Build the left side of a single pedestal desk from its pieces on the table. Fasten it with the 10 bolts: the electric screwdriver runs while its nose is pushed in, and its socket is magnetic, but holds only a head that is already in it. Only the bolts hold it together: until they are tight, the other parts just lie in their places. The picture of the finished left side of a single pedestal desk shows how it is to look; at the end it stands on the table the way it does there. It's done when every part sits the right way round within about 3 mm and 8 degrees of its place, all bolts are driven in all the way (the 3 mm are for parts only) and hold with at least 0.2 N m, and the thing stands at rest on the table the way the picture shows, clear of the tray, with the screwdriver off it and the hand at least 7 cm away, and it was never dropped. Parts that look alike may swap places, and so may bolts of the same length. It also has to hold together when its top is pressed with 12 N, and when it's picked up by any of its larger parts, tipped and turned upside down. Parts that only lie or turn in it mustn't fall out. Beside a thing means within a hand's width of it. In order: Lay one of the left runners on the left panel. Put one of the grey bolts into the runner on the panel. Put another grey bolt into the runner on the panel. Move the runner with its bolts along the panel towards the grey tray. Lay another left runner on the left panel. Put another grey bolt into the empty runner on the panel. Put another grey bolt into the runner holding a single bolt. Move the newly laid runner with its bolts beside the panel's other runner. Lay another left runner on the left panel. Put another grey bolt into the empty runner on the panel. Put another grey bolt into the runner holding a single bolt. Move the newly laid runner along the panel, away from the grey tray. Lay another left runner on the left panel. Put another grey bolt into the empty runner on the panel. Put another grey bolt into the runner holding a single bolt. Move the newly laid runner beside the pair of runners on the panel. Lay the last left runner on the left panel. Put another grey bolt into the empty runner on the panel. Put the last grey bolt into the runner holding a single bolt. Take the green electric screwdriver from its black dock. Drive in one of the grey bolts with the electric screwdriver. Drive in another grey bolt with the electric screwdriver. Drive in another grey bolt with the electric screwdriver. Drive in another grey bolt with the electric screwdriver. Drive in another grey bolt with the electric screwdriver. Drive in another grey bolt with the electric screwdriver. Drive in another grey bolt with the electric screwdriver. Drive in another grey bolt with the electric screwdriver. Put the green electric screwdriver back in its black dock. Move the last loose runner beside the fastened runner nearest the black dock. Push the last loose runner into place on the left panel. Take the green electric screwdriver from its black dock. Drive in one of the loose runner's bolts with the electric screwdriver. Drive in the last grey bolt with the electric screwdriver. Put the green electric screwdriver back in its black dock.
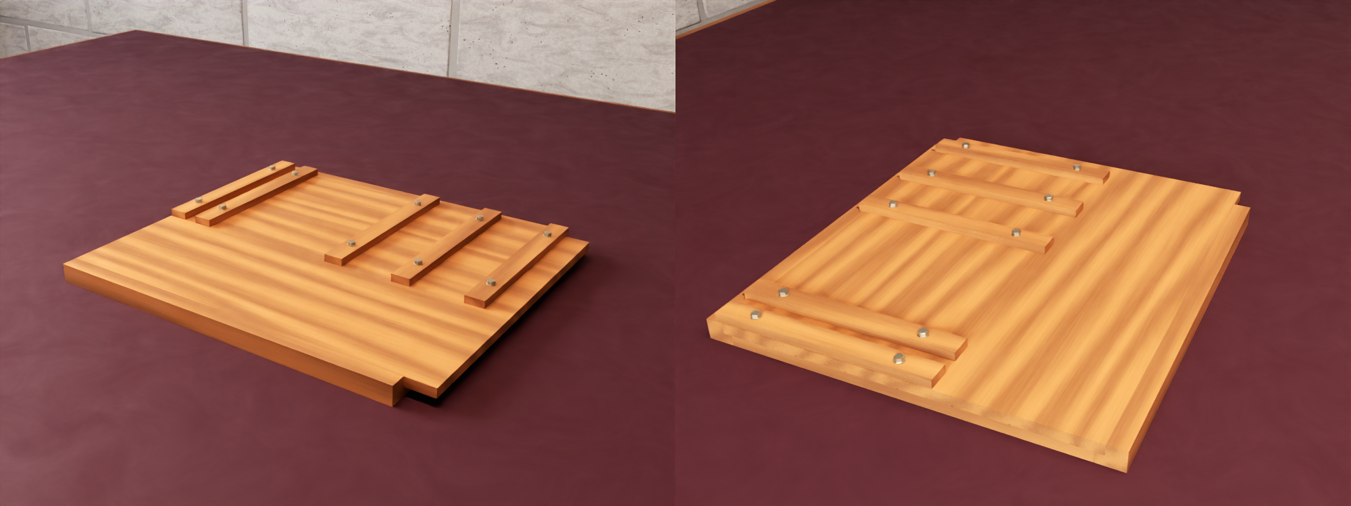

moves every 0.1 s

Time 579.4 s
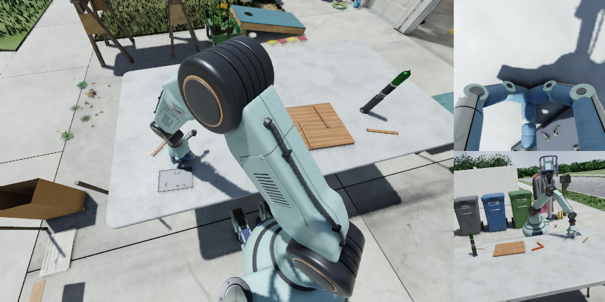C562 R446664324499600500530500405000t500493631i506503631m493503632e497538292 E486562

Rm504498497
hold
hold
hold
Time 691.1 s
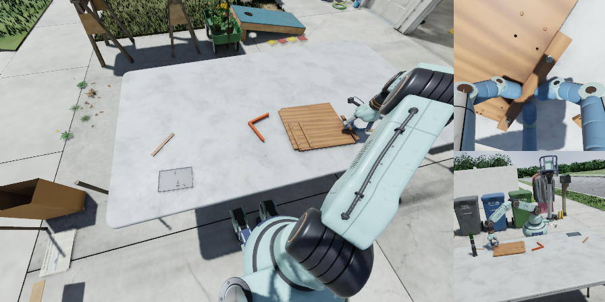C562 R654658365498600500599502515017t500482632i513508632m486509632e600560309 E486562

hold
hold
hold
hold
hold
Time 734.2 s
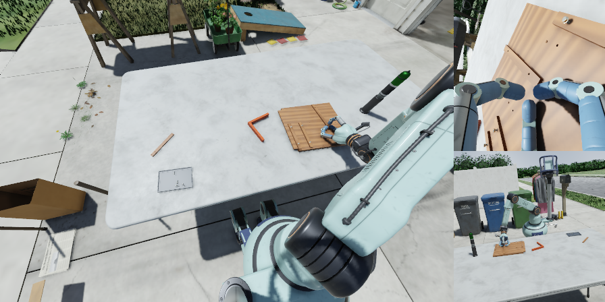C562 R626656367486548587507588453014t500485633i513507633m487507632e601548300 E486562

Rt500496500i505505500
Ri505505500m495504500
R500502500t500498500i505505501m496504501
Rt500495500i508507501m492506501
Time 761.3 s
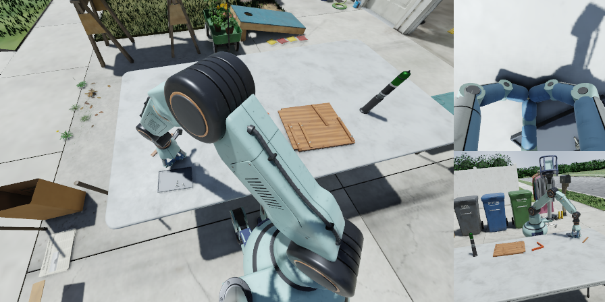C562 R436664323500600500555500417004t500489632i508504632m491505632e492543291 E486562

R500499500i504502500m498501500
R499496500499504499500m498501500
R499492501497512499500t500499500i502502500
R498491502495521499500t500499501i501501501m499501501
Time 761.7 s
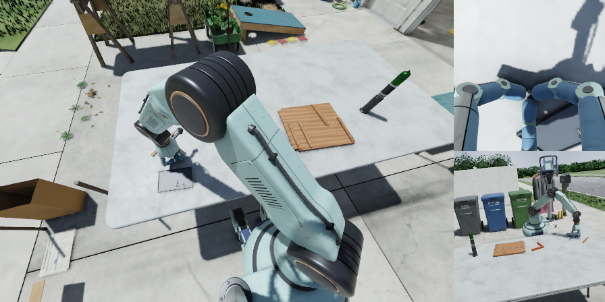C562 R436662323501600497544497410010t500487632i512506632m489506632e492543291 E486562

R498493502493530498500i501501501m499501501
R498495502492536496500m499501501
R498496503492537494500t500499500
R497497503492538493500
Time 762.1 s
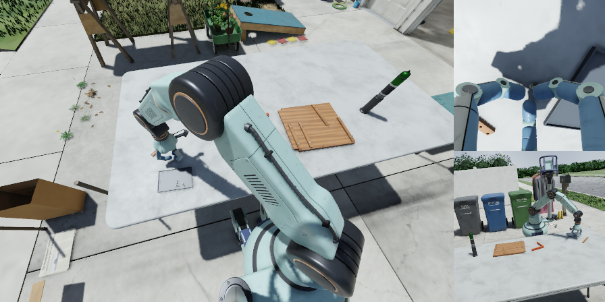C562 R435660324503599485491486401012t500486633i512507633m488507633e492546293 E486562

R497496503492537492500
R497496503492537491500
R498496504493537490500
R498497503494533490500
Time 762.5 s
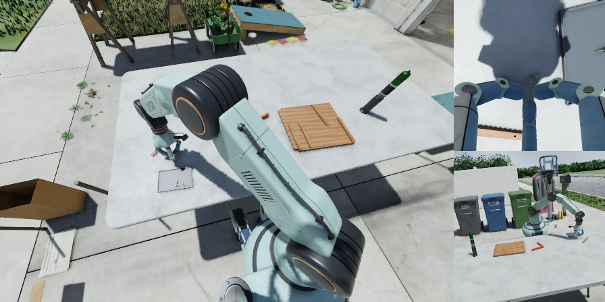C562 R434658325505596473438482424012t500485632i512507633m488507633e490551297 E486562

R498497502495527492500
R499499501496518494500
R500499501498508497500
hold
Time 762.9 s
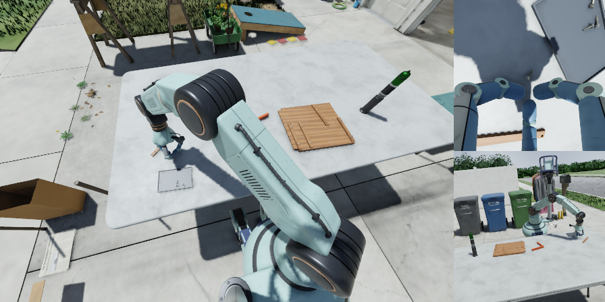C562 R433657325505595468421484441012t500485632i512507633m488507633e490554299 E486562

hold
hold
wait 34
R500501500500499500500
R502503498500495500500
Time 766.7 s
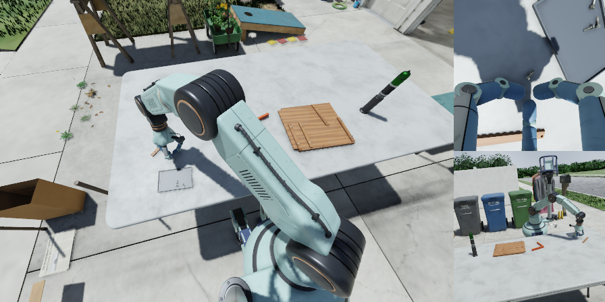C562 R433658325505595468422484439012t500485632i512507633m488507633e490555299 E486562

R504506495500489500500
R505510493500485500500
R506513493500483500500
R505511495500488500500
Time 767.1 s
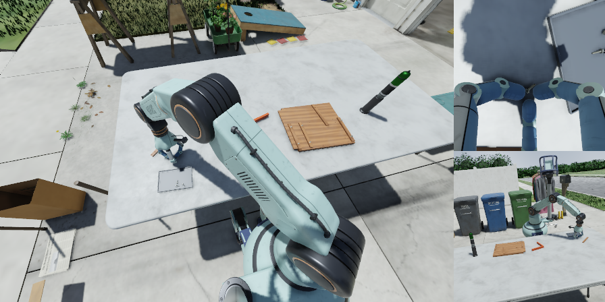C562 R436662322512594469438483424012t500485632i512507633m488507633e488556298 E486562

R502508498500494500500
R500505500
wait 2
Rt500500501m499500501
hold
Rm498500501
hold
Rt500499501
Rt500504500i495498500m503497500
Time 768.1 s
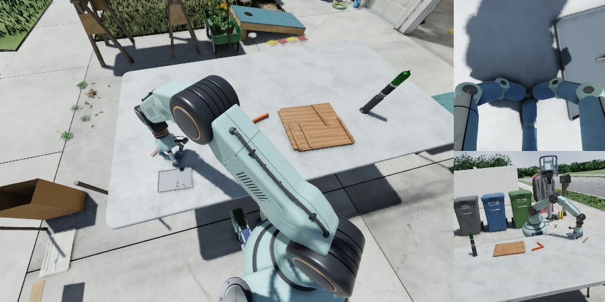C562 R436663322513594470440483422012t500486632i512507633m488507632e487557298 E486562

Rm504497500
Rt500504500i495498500
Rt500504501i495497500m504498501
Rt500504501i496497500m501499501
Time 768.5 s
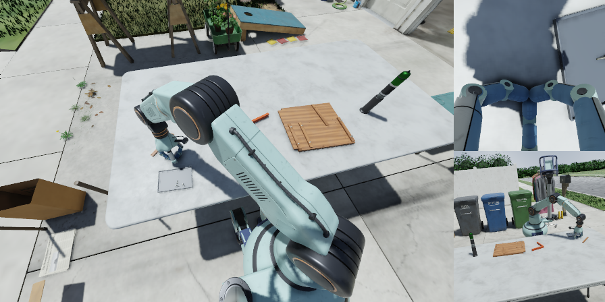C562 R436663322513594470440483422002t500491633i507504633m492505633e487557298 E486562

Rt500500499i499499499m502499499
R500503499t500502496i497498496m505497495
hold
Rt500504498i497498499m505497497
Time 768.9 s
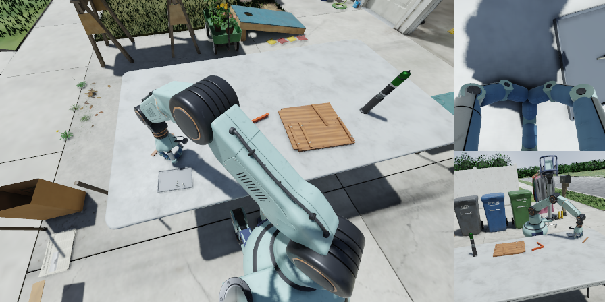C562 R436664322513594470440483422001t500490632i506503631m493505632e487557298 E486562

hold
hold
Rm504496497
hold
hold
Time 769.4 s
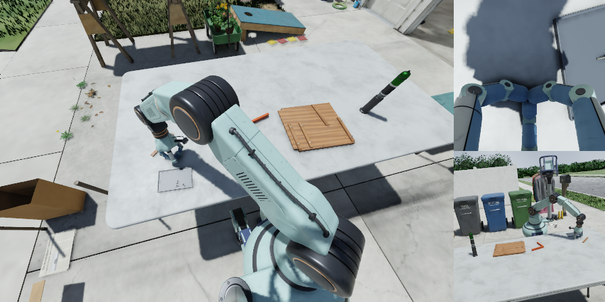C562 R436664322513594470440483422000t500490633i506503631m493504632e487557298 E486562

Rt500504497
Ri498499500
hold
Rm505496496
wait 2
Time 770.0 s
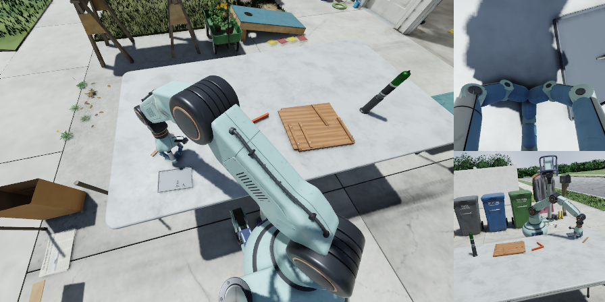C562 R436664322513594470440483422000t500490633i506503631m492504632e487557298 E486562

Ri499499500
R501501499
R501500499
R500498500
R500496500501500500500
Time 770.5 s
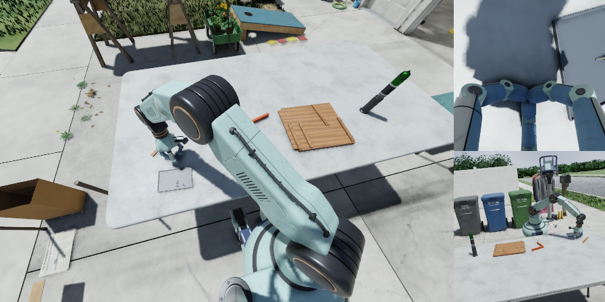C562 R436663322513594470440483422000t500490633i506503632m493504632e487557298 E486562

R500494498505502501500t500505496
R501493495510504502500
R502494492517506503500
R503496490523509504500
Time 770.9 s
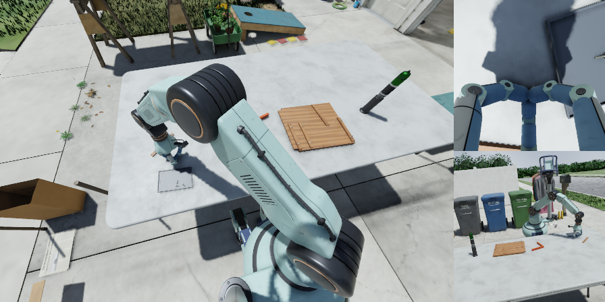C562 R437661320509598484436494423000t500491632i506504632m493503632e490547293 E486562

R503497488526510506500
R503497487527510507500
R502498488524509508500
R501499488521508508500
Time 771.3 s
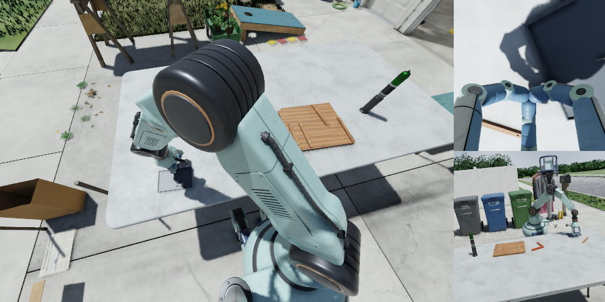C562 R437660316499598521425513435000t500491632i506504632m493504632e493534282 E486562

R501501490513505505500
R500503492504502502500
R501503494498501500500i497498499
R501501495495500499500
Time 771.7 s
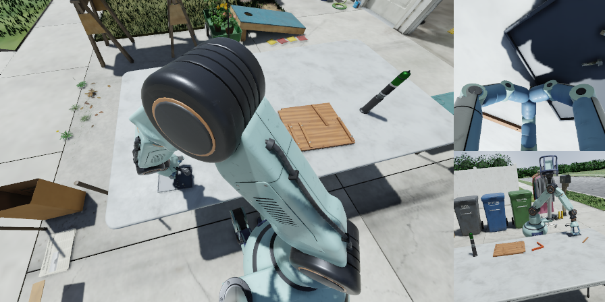C562 R438660312495595531422516440000t500492632i507504633m493503632e493533278 E486562

R501499496495500499500
R501499496495500499500i497498498
R501499499498500500500t500503498m505498497
R500498502502500501500
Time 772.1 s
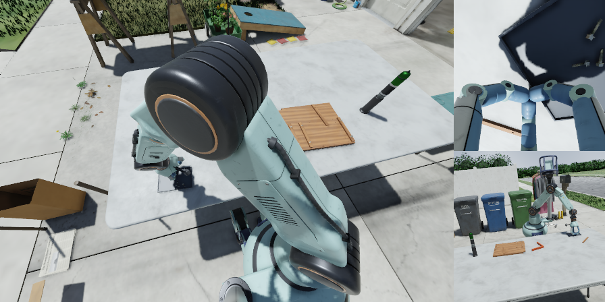C562 R438660311496597525422513439000t500492632i507504633m493503632e493532279 E486562

R499496505506500501500
R499494507509500501500
R499495505507500501500
hold
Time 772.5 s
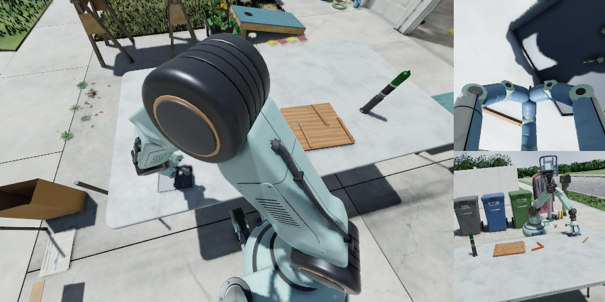C562 R438658313494594534422517440000t500491632i507504633m493504632e493532277 E486562

Ri496498497
hold
hold
hold
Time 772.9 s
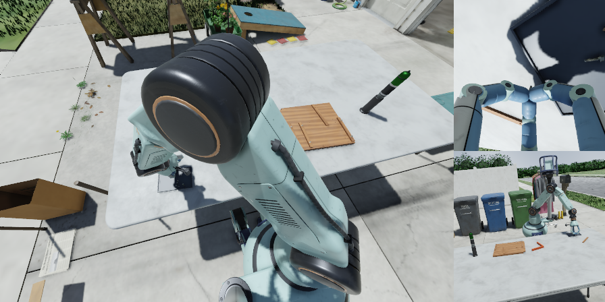C562 R437658313494594535422518440000t500491632i507504633m493504632e493532277 E486562

hold
hold
hold
hold
R501498500i496497497
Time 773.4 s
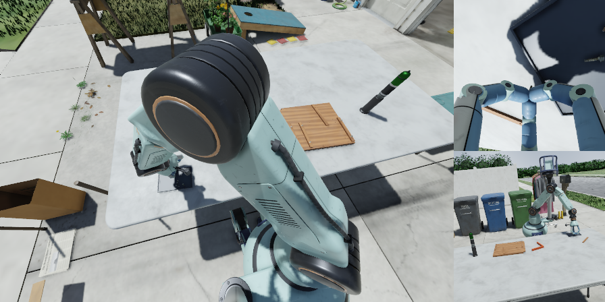C562 R438658313494594535422518440000t500491632i507504633m493504632e493532277 E486562

R501495500
R503493502500501500500
R506492503
R511491505500502500500
